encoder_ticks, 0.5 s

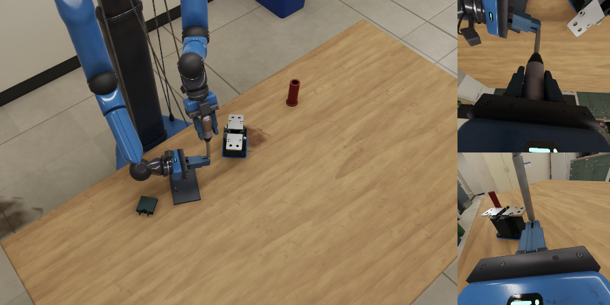R joints 12 6 59 89 -75 65, 513 -87 92, 42 90 -12, 90 -43 0, 3. L joints -38 18 104 -11 -96 19, 525 -80 254, 45 -12 -88, 27 96 0, 39. Torso joints 742. Base. Camera 1242 -577 1359, -45 37 -81, 64 77 -1
2182,2116,2715,3065,1194,2792,3,1615,2254,3232,1924,955,2263,39,742,0,0,2048

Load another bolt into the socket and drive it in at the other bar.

2183,2116,2716,3070,1191,2791,0,1615,2252,3228,1925,958,2263,1,742,0,0,2048
